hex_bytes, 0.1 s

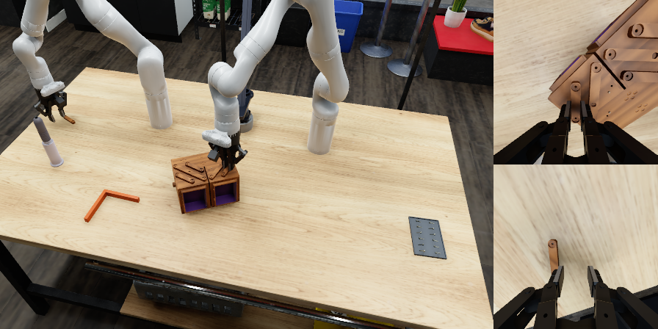R -769 995 1284, 0 100 0, -61 0 -79, 36. L -50 881 894, 0 100 0, -89 0 46, 13. Camera 1046, 1 70 71, 100 -1 0

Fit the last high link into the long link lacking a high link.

81A7698538028017F49297FF805816800800800FFF
